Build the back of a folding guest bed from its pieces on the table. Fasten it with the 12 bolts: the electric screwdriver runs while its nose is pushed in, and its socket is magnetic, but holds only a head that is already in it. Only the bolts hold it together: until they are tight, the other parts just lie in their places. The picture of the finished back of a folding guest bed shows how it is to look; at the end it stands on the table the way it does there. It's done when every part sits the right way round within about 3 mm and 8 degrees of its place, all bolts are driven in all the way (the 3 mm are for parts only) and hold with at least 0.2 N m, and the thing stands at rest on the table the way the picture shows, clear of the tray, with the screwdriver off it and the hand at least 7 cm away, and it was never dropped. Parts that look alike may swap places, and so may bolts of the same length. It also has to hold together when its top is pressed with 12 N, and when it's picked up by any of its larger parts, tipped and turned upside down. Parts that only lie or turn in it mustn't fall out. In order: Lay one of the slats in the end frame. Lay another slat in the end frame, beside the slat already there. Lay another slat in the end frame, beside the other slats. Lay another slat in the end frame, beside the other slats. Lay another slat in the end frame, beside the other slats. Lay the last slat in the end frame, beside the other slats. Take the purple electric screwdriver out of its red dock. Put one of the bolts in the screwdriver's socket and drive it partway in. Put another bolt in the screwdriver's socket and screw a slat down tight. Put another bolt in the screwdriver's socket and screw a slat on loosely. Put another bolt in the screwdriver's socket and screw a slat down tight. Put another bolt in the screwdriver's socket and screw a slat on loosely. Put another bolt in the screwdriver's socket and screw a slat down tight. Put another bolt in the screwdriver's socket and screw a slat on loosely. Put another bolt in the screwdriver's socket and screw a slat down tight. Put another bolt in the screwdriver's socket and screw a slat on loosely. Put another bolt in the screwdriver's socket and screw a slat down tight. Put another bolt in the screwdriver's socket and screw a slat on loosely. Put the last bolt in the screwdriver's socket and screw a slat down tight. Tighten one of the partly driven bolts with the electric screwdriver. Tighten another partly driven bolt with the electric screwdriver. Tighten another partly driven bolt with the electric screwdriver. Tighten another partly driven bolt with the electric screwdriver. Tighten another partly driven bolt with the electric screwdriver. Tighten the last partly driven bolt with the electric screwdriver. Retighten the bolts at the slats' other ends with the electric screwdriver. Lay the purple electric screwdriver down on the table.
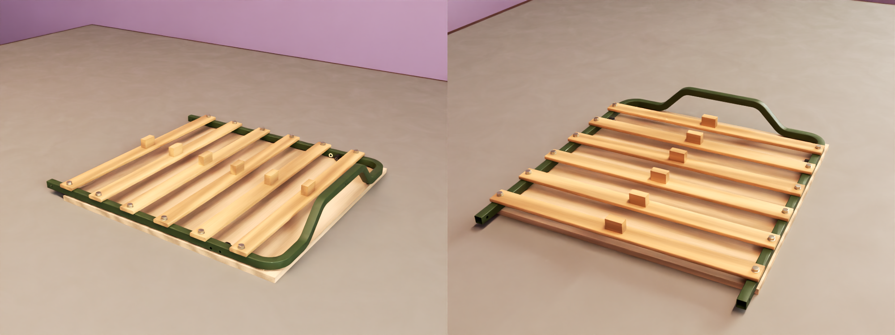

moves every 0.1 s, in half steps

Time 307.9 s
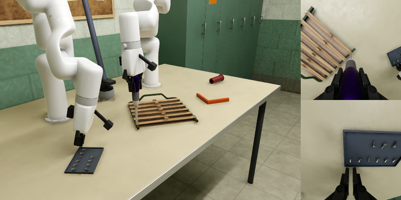C522 R431619449475597497498496400008e397490510 L482583493506600495446499416036e499502599

hold
hold
L501512502
hold
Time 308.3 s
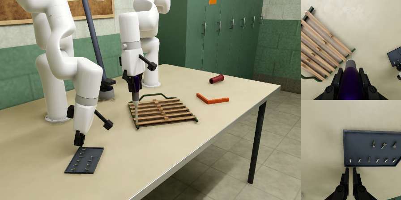C522 R431619449475597497498496400008e397490510 L482584493506600495446499416036e499502599

hold
hold
hold
hold
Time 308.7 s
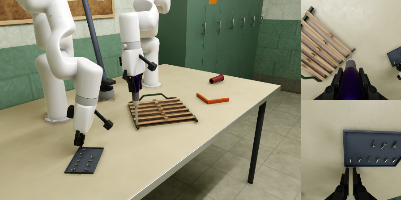C522 R431619449475597497498496400008e397490510 L482584493506600495446499416036e499502599

hold
hold
L500512500
hold
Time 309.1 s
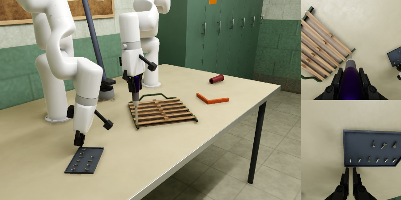C522 R431619449475597497498496400008e397490510 L482584493506600495446499416036e499502599

L500514500
hold
hold
L500512503
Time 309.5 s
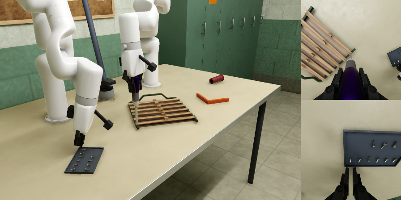C522 R431619449475597497498496400008e397490510 L482584493506600495446499416036e499503598

hold
hold
L501512502
hold
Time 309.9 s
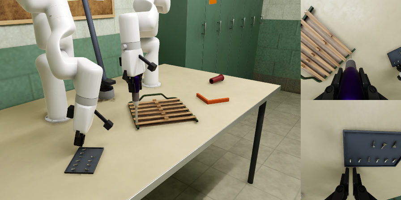C522 R431619449475597497498496400008e397490510 L482584493506600494446499416036e499502599

hold
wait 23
R500504500 L500510500
R500506500500502500500 L498506501
R503512500500504500500 L495504504496500498500
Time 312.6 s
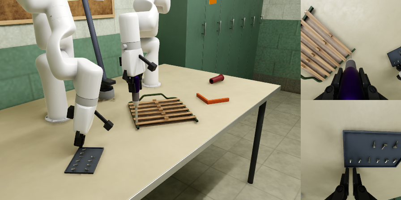C522 R431620449474597497498497400008e397490509 L482584493506600495446499416036e499502599

R504514499500504500500 L490502510492500493500
R503514500500504500500 L482502519485500487500
R501512502500504500500 L474504528478500482500
R500510500 L463508537474500477500
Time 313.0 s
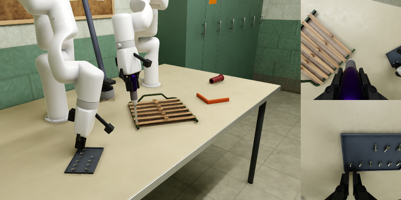C522 R432623449474597498495496400008e400491508 L479584496514598486446496416036e496498606

R502508499 L456512542472500474500
R502504496 L456516542473502475500
R499504496 L461514538477502480500
R499504496 L471508528485502487500
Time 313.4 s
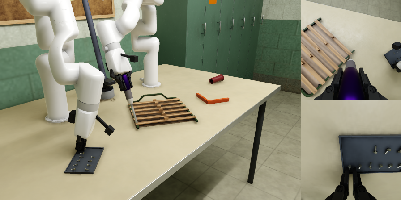C522 R432624448474597498495497400008e402492507 L471586505534587464444488418036e492494615

R499502496 L476502518489502493500
R499502496 L483494513495500496500
R500502497500500500492 L489490511
R499502498 L489488509
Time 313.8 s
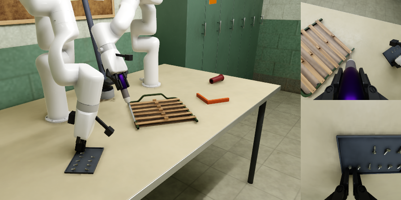C522 R432625448474597498495497400008e402492506 L467586509537584460443487419036e491493618

L491494507
hold
L500496500
hold
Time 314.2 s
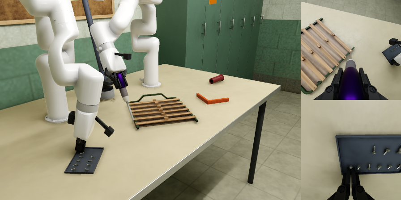C522 R432625447474597498495497400002e402492506 L466586510537584461443487419036e491493618

hold
hold
hold
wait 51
R500496500 L499494498
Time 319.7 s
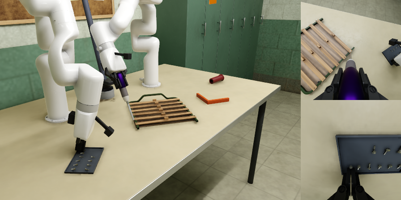C522 R432625447474597498495497400002e402492506 L466585510537584461443487419036e491493618

R500490500 L498488497501498502500
R504478502503498498500 L493474485505494509500
R506470508506496495500 L489460473508488517500
R512472519516488488500 L484446459512482521500
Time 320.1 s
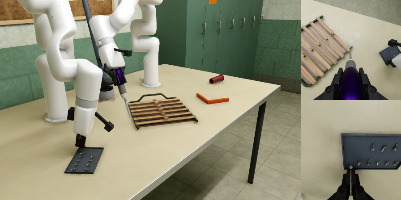C522 R432621448476597500496499400002e399491508 L465581507534587465448486416036e491493617

R517476532527478479500 L474436447518476527500
R524486544538470468500 L469430441520474530500
R532494554544464458500 L471432439523472530500
R533498563548458450500 L474446444521474527500
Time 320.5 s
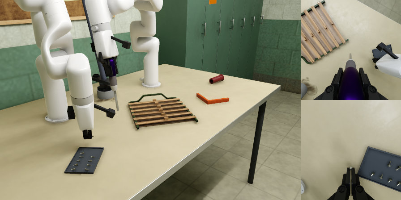C522 R437617457496598520519521404002e394490510 L459567495519597484467491406036e489500603

R535496561545458447500 L481466456518478519500
R535496561541462443500 L488490469513484513500
R538494562539464437500 L494506479508492507500
R537494560535466435500 L500516490502496503500
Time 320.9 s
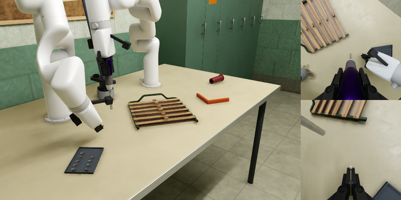C522 R444617469523584550556530423002e397491507 L456564488510599496479498402036e487511590

R537494560533468431500 L500516497
R534494557528472432500 L502506499
R529494551525478438500
R522496538519486450500
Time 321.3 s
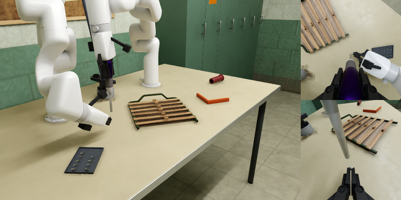C522 R452615482545553572582508443002e404495498 L456566488510599496480498402036e487511590

R515498526513492465500
R511500514507496479500
hold
R500500500502500499500
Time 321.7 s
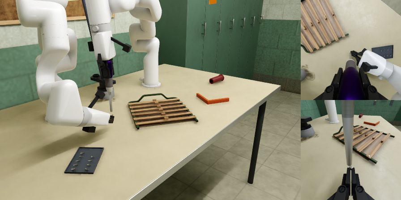C522 R454615485549544575584499446002e407498493 L456566488510599496480498402036e487511590

hold
hold
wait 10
L500502500
L503506500
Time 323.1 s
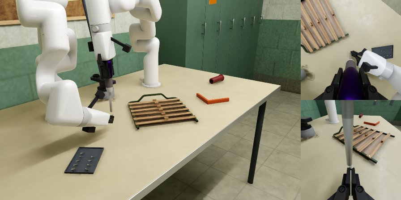C522 R454615485549543575584499446002e407498492 L456567488510599496480498402036e487511590

L504510502
L506512501
L502512499
L502512499
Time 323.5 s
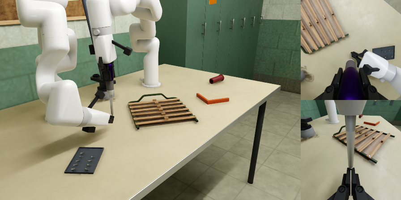C522 R454615485549543575584499446002e407498492 L457569488510599496480498402036e488511590

L500506500
L502502499
L500500500
hold
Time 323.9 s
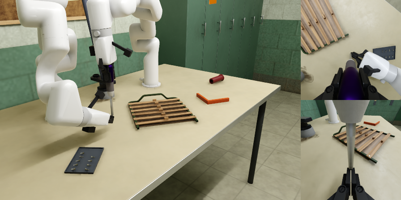C522 R454615484549543575584499446002e407498492 L457571488510599496480498402036e488511590

hold
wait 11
R500500500500500500514
R500500500500500500509
hold
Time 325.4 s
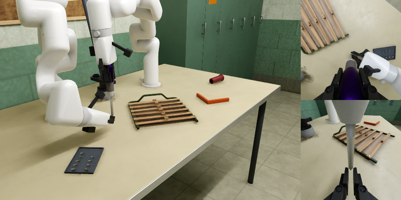C522 R454615485549544575584499446015e407498492 L457571488510599496480498402036e488511590

hold
hold
hold
hold
R499498498
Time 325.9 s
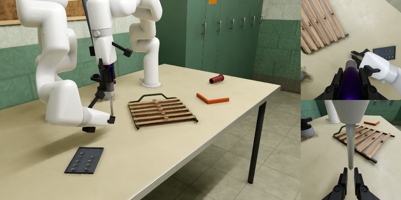C522 R454615485549543575584499446015e407498492 L457571488510599496480498402036e488511590

R498496494 L500496500
R492492483500500503500 L502490499
R486490475499502506500 L503482500500502500500
R482490463495504516500 L515478506
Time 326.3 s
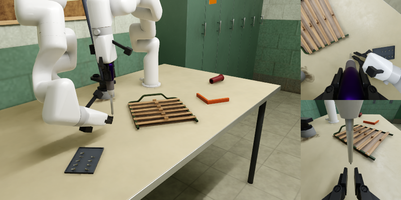C522 R452614482549545575583501445015e406497493 L457569488510599496479498402036e488511590

R476492456492508532494 L533478513500504500500
R476496446487514548500 L558484519500506500500
R471504444482522562500 L575494528501508502500
R473506442477526568504 L588502535501510502500
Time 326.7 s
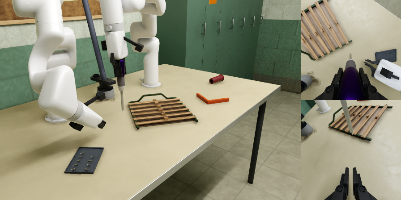C522 R446613470536568564570526434008e402494498 L470567492509599496474498403036e493505596

R471508439473530569500 L597504536500512500500
R472506441469534567500 L598504538500512500500
R471506444466536564500 L599506540500512500500
R470504442462540562500 L602506540500512500500
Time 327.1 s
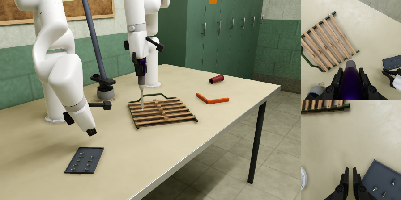C522 R439614458511590542535536413009e398491505 L491568500509599494466498406036e499497607

R470504442460540559500 L599506540500512500500
R472504441458540553500 L602504540502512499500
R473508445457538546500 L603504539502510499500
R475512458463532537500 L599506537500510500500
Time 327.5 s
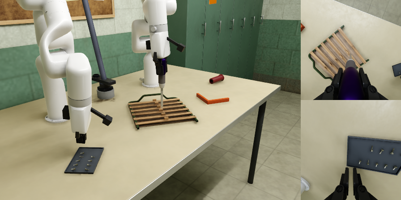C522 R433616446484598515497515401009e399491507 L513570508509599494458498409036e502493616

R481516472472522526500 L598506538500512500500
R486518485484512515500 L598504538500512500500
R491518495492504506500 L592506537500512500500
L590508534500510500500
